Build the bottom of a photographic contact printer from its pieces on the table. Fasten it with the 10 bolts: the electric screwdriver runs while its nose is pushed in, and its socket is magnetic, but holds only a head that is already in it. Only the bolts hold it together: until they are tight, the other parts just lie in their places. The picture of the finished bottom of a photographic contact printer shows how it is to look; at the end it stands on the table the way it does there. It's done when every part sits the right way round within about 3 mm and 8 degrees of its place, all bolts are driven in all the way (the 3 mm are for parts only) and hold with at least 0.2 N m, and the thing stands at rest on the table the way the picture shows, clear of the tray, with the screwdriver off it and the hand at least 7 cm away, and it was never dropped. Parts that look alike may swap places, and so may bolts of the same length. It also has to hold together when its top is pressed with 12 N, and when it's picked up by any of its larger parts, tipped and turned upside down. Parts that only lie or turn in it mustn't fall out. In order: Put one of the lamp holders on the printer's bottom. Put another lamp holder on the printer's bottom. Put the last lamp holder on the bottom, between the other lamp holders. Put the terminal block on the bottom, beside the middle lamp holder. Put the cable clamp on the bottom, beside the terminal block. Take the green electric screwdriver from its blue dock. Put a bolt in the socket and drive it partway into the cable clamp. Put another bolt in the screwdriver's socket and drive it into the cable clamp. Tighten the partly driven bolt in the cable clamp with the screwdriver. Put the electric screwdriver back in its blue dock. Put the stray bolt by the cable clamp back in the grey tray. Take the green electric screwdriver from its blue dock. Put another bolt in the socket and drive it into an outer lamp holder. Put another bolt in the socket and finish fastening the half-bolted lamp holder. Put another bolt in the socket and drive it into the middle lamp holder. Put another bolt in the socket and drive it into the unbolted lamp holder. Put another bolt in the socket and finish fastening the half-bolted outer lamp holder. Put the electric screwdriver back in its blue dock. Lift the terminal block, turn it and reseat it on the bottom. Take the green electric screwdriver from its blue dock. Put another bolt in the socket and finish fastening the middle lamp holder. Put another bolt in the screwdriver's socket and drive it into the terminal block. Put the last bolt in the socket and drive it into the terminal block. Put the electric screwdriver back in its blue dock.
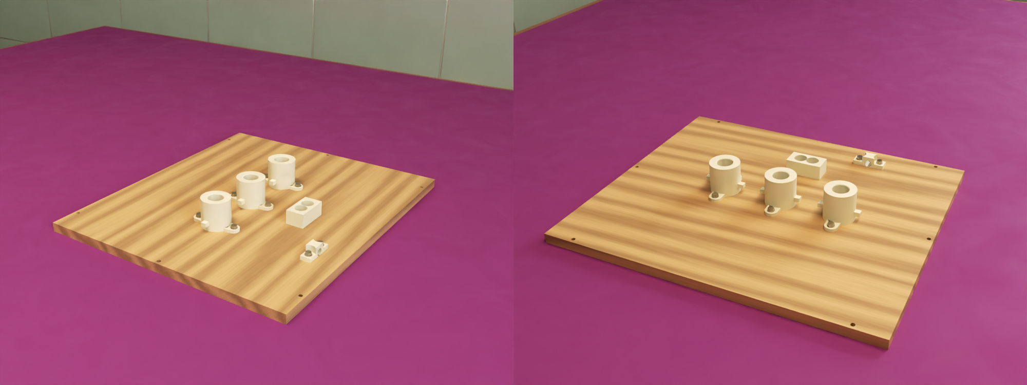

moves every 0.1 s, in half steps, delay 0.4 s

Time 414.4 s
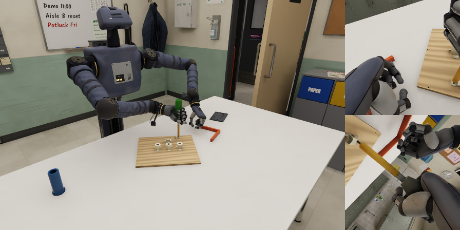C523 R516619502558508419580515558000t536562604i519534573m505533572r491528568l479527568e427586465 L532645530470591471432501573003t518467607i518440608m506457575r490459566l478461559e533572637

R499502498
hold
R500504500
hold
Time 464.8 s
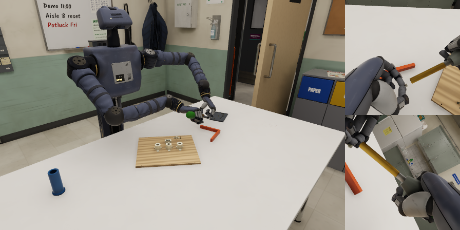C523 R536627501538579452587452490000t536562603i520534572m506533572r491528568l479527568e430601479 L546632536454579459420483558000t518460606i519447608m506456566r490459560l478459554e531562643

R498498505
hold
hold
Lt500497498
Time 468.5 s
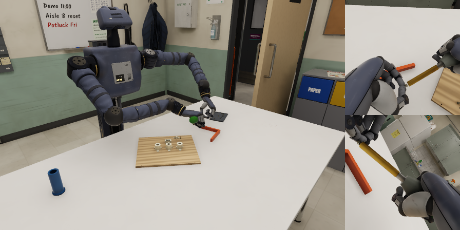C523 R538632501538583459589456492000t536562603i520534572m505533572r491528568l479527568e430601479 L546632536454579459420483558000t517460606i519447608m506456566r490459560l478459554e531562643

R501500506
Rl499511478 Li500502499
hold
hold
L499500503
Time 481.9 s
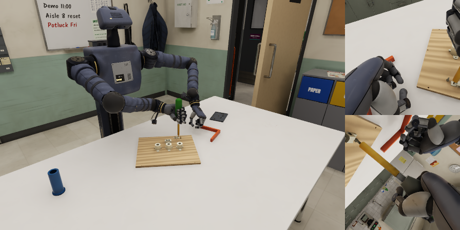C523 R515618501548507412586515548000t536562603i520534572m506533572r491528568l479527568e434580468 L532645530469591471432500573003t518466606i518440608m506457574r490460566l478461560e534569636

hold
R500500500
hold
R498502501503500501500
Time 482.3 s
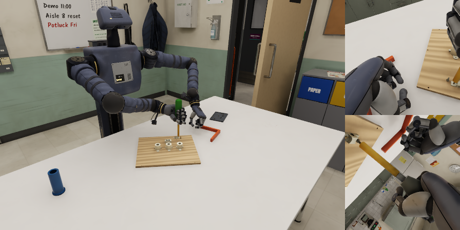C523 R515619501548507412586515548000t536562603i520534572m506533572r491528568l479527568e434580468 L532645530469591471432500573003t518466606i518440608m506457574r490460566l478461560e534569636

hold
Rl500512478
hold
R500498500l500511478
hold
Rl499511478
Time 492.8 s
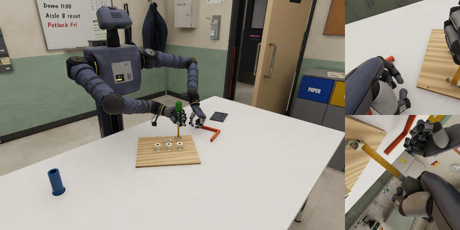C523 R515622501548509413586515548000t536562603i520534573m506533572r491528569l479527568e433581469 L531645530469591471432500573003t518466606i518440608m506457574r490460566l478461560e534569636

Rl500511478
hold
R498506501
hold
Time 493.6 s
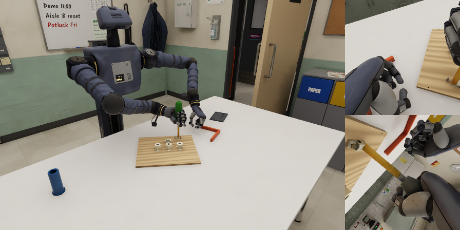C523 R515622501548509413586515548000t536562603i520534573m506533572r491528568l479528568e433582469 L531645530470591471432500573003t518466606i518440608m506457574r490460566l478461560e534569636

hold
hold
hold
hold
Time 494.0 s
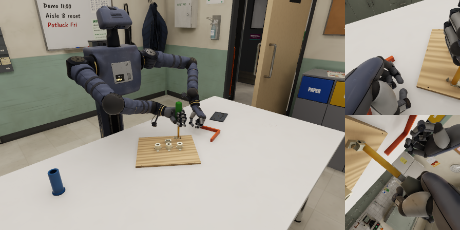C523 R515622501548509413586515549000t536562603i520534573m506533572r491528568l479527568e433582469 L531645530470591471432500573003t518466606i518440608m506457574r490460566l478461560e534569636

R498506501
hold
hold
hold
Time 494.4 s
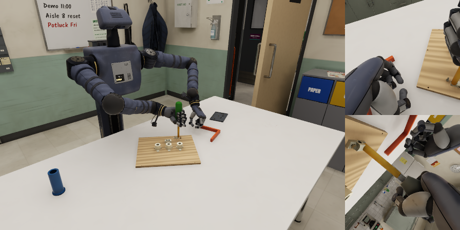C523 R515622501548509413586515549000t536562603i520534573m506533572r491528568l479527568e433582469 L531645530470591471432500573003t518466606i518440608m506457574r490460566l478461560e534569636

hold
R498506501
Re495512503
R498508501
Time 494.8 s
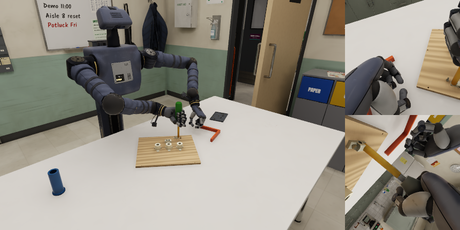C523 R515623501548509413586515549000t536562603i520534573m506533572r491528568l479527568e433582469 L531645530470591471432500573003t518466606i518440608m506457574r490460566l478461560e534569636

hold
Ri501509483
hold
hold
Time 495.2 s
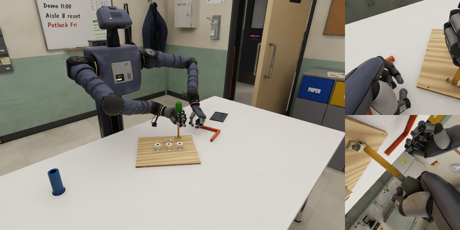C523 R515623501548509413586515548000t536562603i520534573m506533572r491528568l479527568e433583469 L531645530470591471432500573003t518466606i518440608m506457574r490460566l478461560e534569636

hold
hold
hold
hold
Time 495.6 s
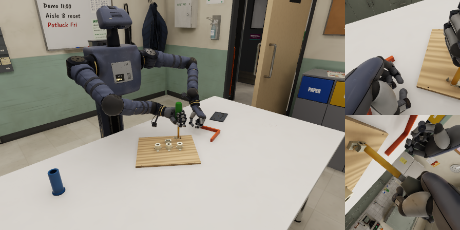C523 R515623501548509413586515549000t536562603i519534573m506533572r491528568l479527568e432583469 L531645530469591471432500573003t518466606i518440608m506457574r490460566l478461560e534569636

hold
hold
Rl500512478
Rm499512483
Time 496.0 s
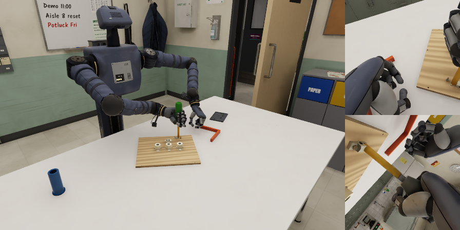C523 R515623501548509413586515549000t536562603i519534573m506533572r491528568l479527568e432583469 L531645530470591471432500573003t518466606i518440608m506457574r490460566l478461560e534569636

Ri502509483
hold
Rm500512483l500511478
hold
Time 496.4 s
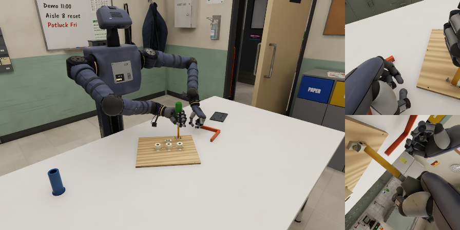C523 R515623501548509413586515549000t536562603i519534573m506533572r491528568l479528568e432583469 L531645530470591471432500573003t518466606i518440608m506457574r490460566l478461560e534569636

hold
hold
hold
hold
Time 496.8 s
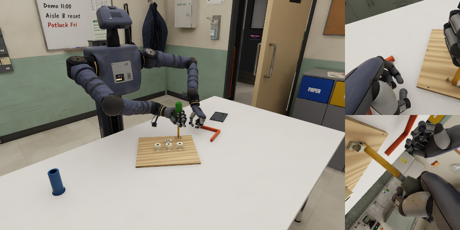C523 R515623501548509413586515549000t536562603i519534573m505533572r491528568l479528568e432583469 L531645530470591471432500573003t518466606i518440608m506457574r490460566l478461560e534569636

Rl499511478
R498504501
R498502501
R499500503500496500500
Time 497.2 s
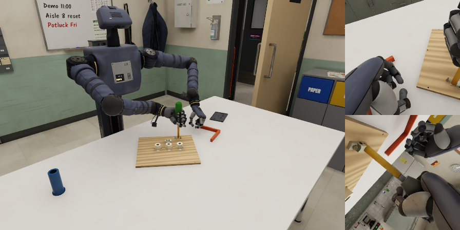C523 R515623501548509413586515549000t536562603i519534573m505533572r491528568l479528568e432583469 L531645530470591471432500573003t518466606i518440608m506457574r490460566l478461560e534569636

R502500504500488500500
R503502505500486500500
R501500506500490500500
R500498504
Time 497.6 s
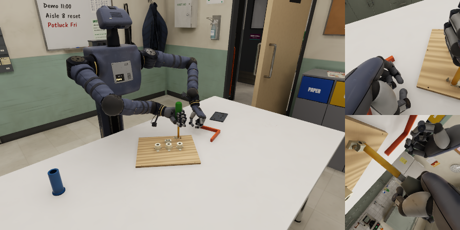C523 R515623501548509413586515549000t536562603i519534573m505533572r491528568l479527568e432583469 L531645530470591471432500573003t518466606i518440608m506457574r490460566l478461560e534569636

R499498503
R496496502500500500500
R496494502500502500500
R498492501
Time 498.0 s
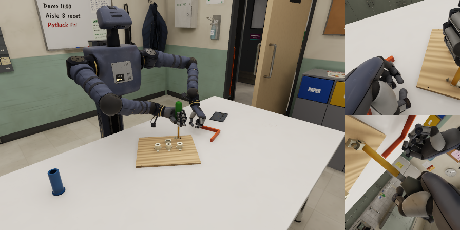C523 R516622502554509416582515555000t536562603i520534573m505533572r491528568l479527568e431581467 L531645530469591471432500573003t518466606i518440608m506457574r490460566l478461560e534569636

hold
R500490500m500512483
R500490500
Rl500511478
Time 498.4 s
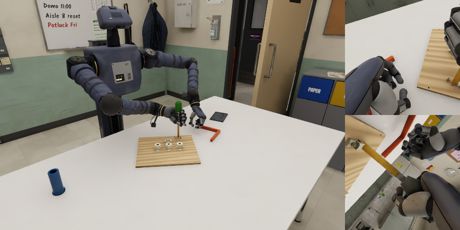C523 R515622502554508416583515554000t536562603i520534573m505533572r491528568l479527568e431581467 L532645530469591471432500573003t518466606i518440608m506457574r490460566l478461560e534569636

hold
R498498501
hold
hold
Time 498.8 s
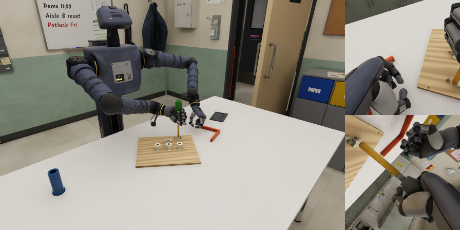C523 R515620502554508416583515554000t536562603i520534572m506533572r491528568l479527568e431581466 L532645530469591471432500573003t518466606i518440608m506457574r490460566l478461560e534569636

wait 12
Rl499511478
hold
hold
hold
hold
hold
hold
hold
hold
hold
Rm499512483r498515486
hold
hold
hold
hold
Rm500512483
hold
hold
Rl500511478
hold
hold
hold
hold
Rr497516487
hold
hold
hold
hold
hold
R497494499r498516486 L488500499
R497486499 L468502499
R496472497 L463502499
R496458497 L479502499
R492454497501502502500
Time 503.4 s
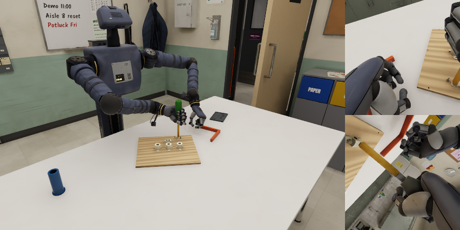C523 R515620502554508416583515554000t536562603i520534572m505533572r491528568l479528568e431581466 L531645530470591471432500573003t518466606i518440608m506457574r490460566l478461560e534569636

R483462498501506502500
R477480499502508499500i501509484l499511478e500490496
R475500499502508499500
R479518499500506500500
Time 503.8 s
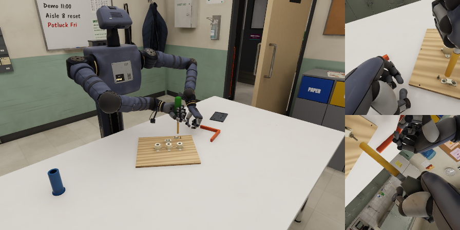C523 R515614501554508416583515554000t536562603i520534572m505533572r491528568l479528568e431578465 L526645530469591471432500573003t518466606i518440608m506457574r490460566l478461560e534571636

R484530499500504500500r498516486
R493532499
R498528501501502502500
R501518502
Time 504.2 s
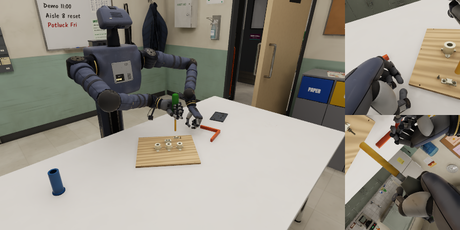C523 R510611501550508413585515550000t536562603i519534573m505533572r491528568l479527568e431576464 L526645530469591471432500573003t518466606i518440608m506457574r490460566l478461560e534571635

R501512502
R500506500
hold
Rl500511478
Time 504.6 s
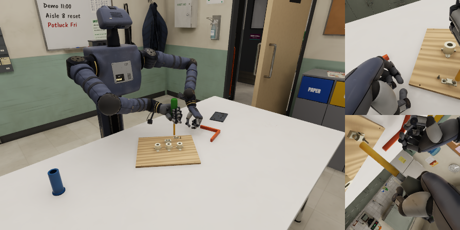C523 R509618501548507413586515548000t536562603i519534573m505533572r491528568l479527568e430581465 L526645530469591471432500573003t518466606i518440608m506457574r490460566l478461560e534571635

hold
hold
hold
hold
hold
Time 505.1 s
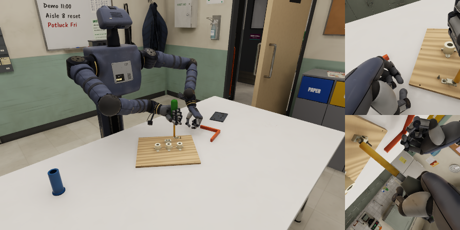C523 R509619501548507413586515548000t536562603i519534573m505533572r491528568l479528568e430582466 L526645530469591471432500573003t518466606i518440608m506457574r490460566l478461560e534571635

Ri502509483
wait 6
R501500502
R501504502503500501500
R501504502
R501504502
Rr498516487
R500502500l499511478
R500502500
hold
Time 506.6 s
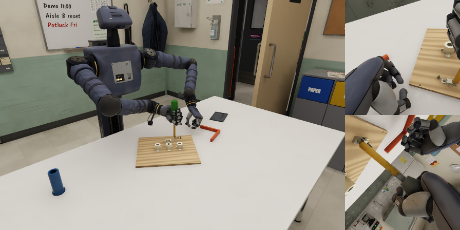C523 R509620501548508413586515548000t536562603i520534572m505533572r491528568l479528568e430582466 L526645530469591471432500573003t518466606i518440608m506457574r490460566l478461560e534571635

hold
R497500499
R498504501
R500508500
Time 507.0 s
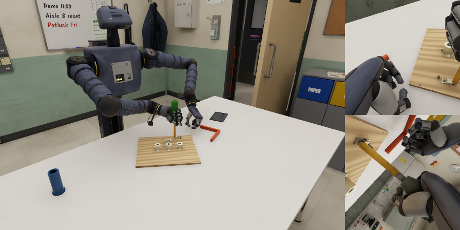C523 R509621501548508413586515548000t536562603i520534572m505533572r491528569l479527568e430583466 L526645530469591471432500573003t518466606i518440608m506457574r490460566l478461560e534571635

R500508500r498516486
hold
R500506500
Rl500511478
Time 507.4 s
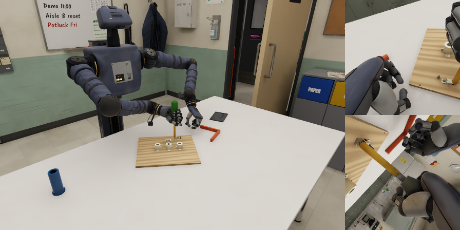C523 R509621501548508413586515549000t536562603i520534573m505533572r491528569l479527568e430583466 L526645530469591471432500573003t518466606i518440608m506457574r490460566l478461560e534571635

R500506500
hold
hold
hold
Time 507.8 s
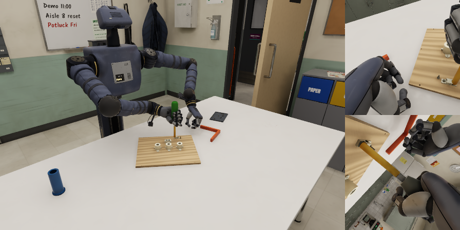C523 R509622501548508413586515549000t536562603i520534572m505533572r491528568l479527568e430584466 L526645530470591471432500573003t518466606i518440608m506457574r490460566l478461560e534571635

R498506501
Re494514501
hold
Re489520501
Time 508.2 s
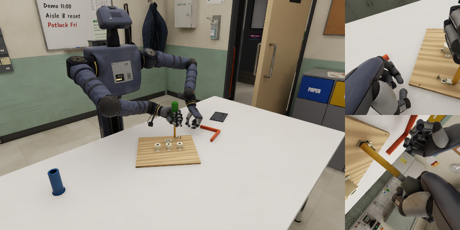C523 R509622501548509413586515549000t536562603i520534572m505533572r491528568l479527568e430584466 L526645530470591471432500573003t518466606i518440608m506457574r490460566l478461560e534571635

hold
hold
hold
hold
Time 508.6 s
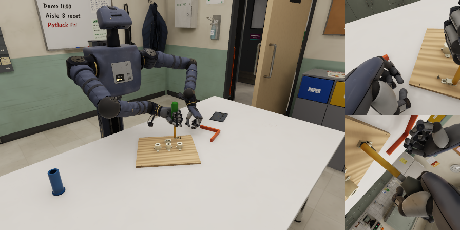C523 R509622501548509413586515549000t536562603i520534573m505533572r491528568l479527568e429585466 L526645530470591471432500573003t518466606i518440608m506457574r490460566l478461560e534571636

R500506500
hold
hold
R501506502
